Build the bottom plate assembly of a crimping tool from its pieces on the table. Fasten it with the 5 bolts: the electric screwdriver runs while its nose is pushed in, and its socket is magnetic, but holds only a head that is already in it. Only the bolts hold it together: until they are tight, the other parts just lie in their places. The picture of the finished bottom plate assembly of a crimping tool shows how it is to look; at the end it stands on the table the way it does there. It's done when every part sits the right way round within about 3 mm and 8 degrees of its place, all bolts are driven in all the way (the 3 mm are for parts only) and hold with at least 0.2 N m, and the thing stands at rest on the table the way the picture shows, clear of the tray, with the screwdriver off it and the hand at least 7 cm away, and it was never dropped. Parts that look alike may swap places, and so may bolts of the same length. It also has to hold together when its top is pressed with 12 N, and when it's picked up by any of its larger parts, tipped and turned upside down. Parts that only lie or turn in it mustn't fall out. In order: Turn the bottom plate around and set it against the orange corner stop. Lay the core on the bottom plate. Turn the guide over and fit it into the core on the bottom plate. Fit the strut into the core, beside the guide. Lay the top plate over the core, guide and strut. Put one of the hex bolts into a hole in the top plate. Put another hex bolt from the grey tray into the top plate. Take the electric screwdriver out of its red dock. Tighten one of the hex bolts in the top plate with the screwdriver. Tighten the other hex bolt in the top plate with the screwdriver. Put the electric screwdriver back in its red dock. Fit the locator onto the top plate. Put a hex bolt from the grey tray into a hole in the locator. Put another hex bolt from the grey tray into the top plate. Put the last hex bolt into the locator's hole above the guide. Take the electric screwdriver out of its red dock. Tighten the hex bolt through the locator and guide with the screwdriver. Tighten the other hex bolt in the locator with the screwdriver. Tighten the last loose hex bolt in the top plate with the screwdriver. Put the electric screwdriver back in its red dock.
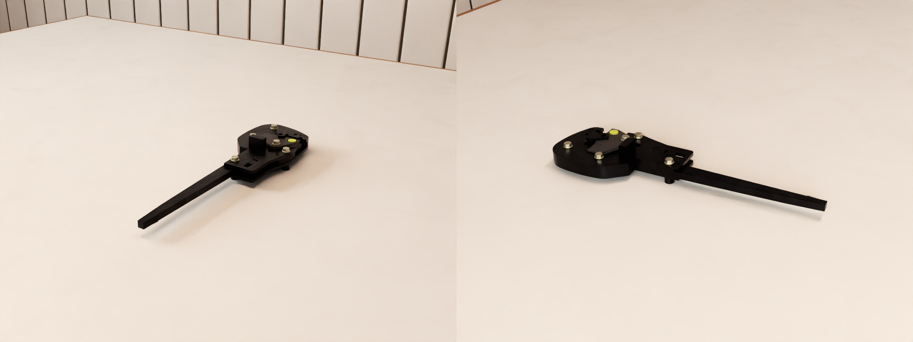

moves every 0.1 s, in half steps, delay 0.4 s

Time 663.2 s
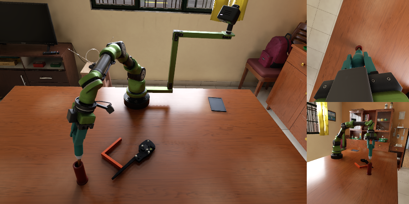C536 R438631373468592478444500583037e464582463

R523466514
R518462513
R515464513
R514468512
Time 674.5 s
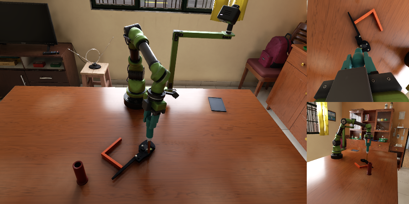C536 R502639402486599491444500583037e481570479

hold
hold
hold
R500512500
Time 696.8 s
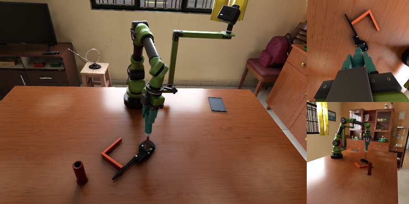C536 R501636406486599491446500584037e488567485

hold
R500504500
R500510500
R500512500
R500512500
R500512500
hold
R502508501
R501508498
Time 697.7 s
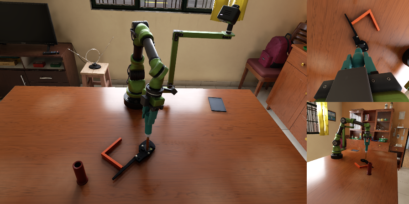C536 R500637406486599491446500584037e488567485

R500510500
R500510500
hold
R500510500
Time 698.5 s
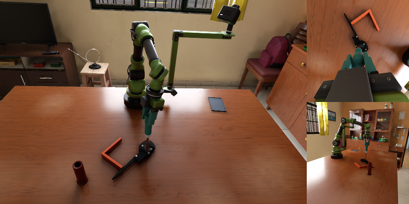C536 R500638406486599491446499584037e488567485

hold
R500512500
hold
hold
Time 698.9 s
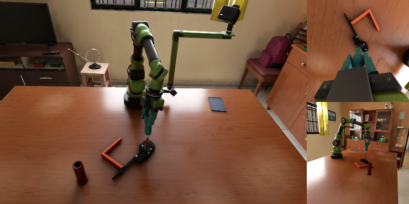C536 R500639406486599491446500584037e488567485

hold
hold
hold
R499512502
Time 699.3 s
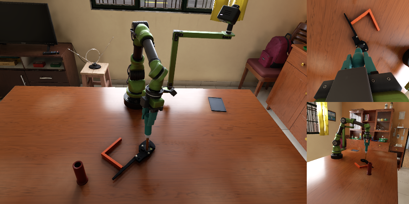C536 R500639406486599491446500584037e488567485

hold
hold
hold
hold
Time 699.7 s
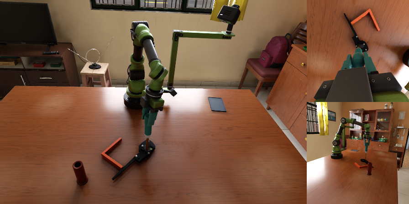C536 R500639406486599491446500584037e488567485

hold
hold
R500512500
hold
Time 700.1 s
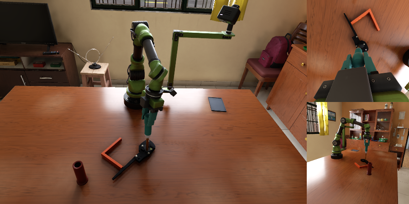C536 R500639406486599491446500584037e488567485

hold
hold
hold
R500512500
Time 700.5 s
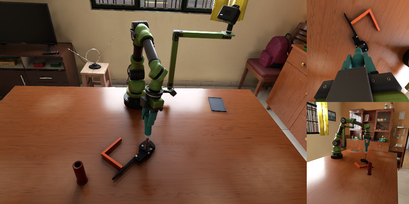C536 R500639406486599491446500584037e488567485

hold
R500512500
hold
R500514500
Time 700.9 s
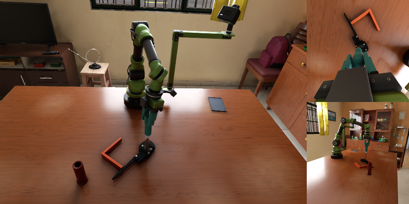C536 R500639406486599491446500584037e488567485

hold
hold
R499512502
hold
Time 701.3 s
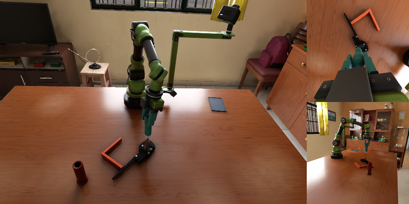C536 R500640406486599491446500584037e488567485

hold
R500512500
hold
R500512500
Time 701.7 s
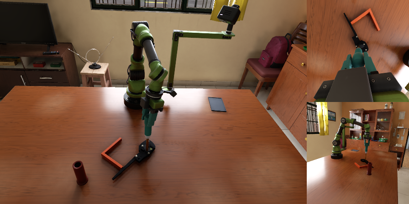C536 R500640406486599491446500584037e488567485

hold
hold
hold
hold
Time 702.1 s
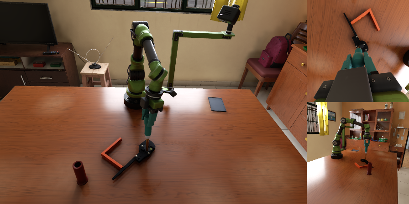C536 R500640406486599491446500584037e488567485

hold
hold
hold
hold
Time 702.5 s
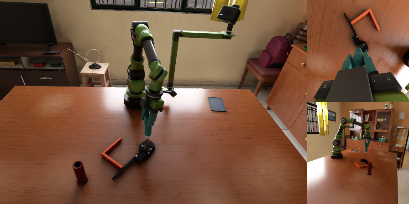C536 R500640406486599491446500584037e488567485

hold
hold
hold
hold
Re517502501
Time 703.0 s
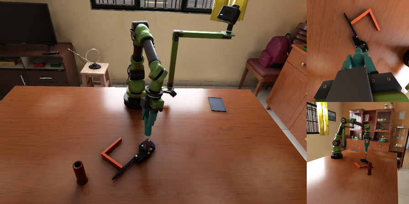C536 R500640406486599491446500584037e488567485

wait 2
R500510500
R501506498
R503504500501498498500
R503502500501496498500
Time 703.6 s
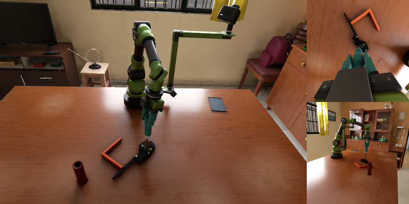C536 R500640406486599491446500584037e490567485

R503502500501494498500
R501502498500492497500
R501502498500502497500
R500500500498512499500
R502502501498504499500
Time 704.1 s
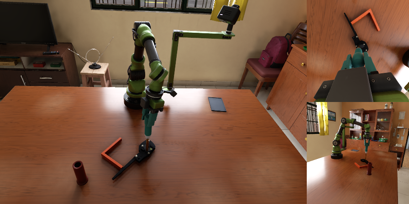C536 R500639406486599491444499583037e490567485

R500500500498490499500
R501500498498496499500
R500500500500510497500
R501498498498504499500
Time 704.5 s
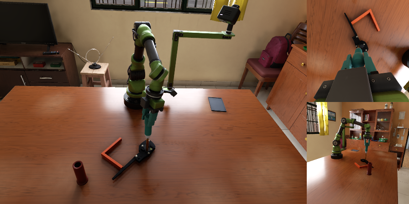C536 R500639406485599492446499584037e490567485

R503498500498490499500
R501498498498496499500
R500496500500510497500
R501496498500504497500
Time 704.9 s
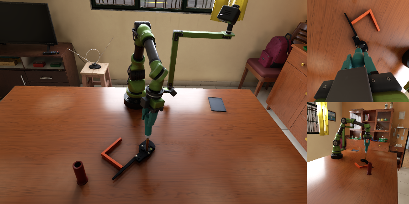C536 R500639406486599492446499584037e490567485

R501496498498490499500
R501494498498496499500
R500494500498510499500
R500494500498504499500
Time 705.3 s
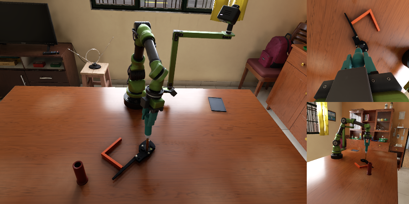C536 R500639406486599492446499584037e490567485

R501494498498490499500
R501492498498496499500
R500492500498510499500
R499496502498512499500
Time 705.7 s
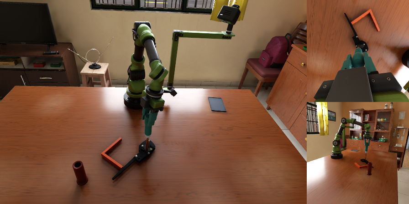C536 R500639406485599492446499584037e490567485

R500498500500506500500
hold
hold
hold
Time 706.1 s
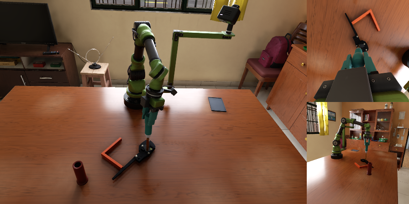C536 R500638406486599491447500585037e490567485

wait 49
R500492503
R500480503
R500472513
R495476535
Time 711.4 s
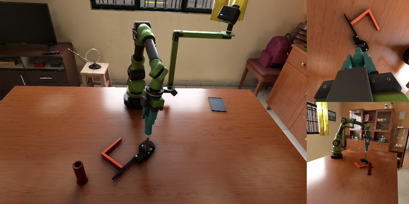C536 R500638406486599491448500586037e490567485

R495486550
R495492550
R497496541
R497498529
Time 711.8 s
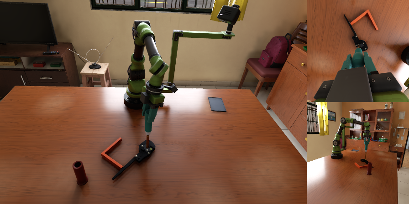C536 R500634408486599491448500585037e490567487

R500500516
hold
hold
R500498500
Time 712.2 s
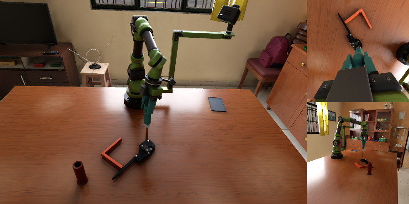C536 R499633418486599491448500585037e487564496

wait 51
R502500501
R509506508
R514512512
R512514510503500500500
R506512505
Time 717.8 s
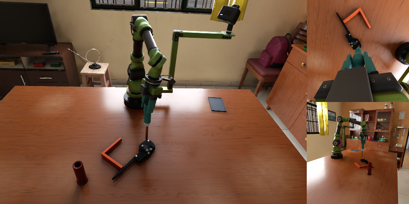C536 R499633419486599491448500586037e487563498

hold
hold
R500498500
hold
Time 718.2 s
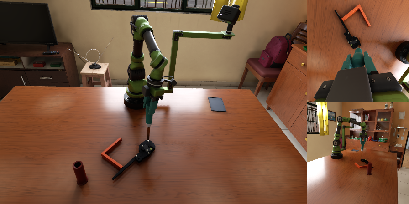C536 R501636421486599493448499586037e487563498

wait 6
R501502498
R503506497
R501510498
R501512498
R502516501
hold
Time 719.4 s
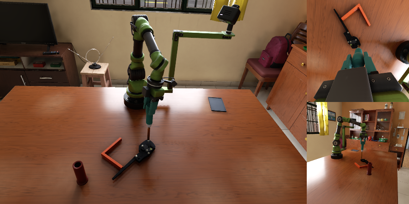C536 R501637421486599493448499586037e487563498

hold
R500510503
R499510502
R499510502
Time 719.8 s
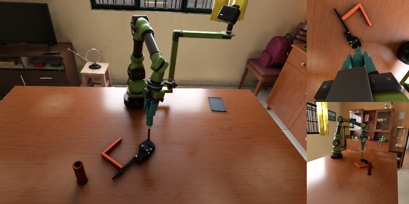C536 R502638420486599492448500586037e487564497

hold
R500510500
R500510500
R500510500
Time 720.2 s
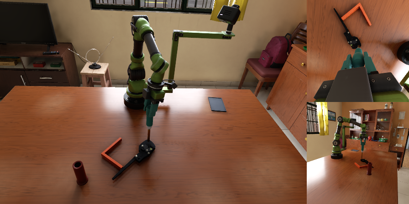C536 R502639420486599492448499586037e487564497

R500512500
hold
hold
hold
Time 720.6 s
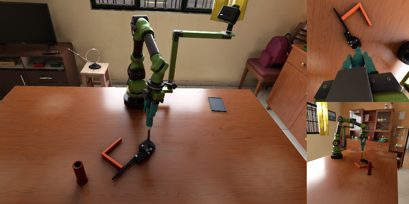C536 R502639420486599492448499586037e488564497

hold
hold
hold
hold
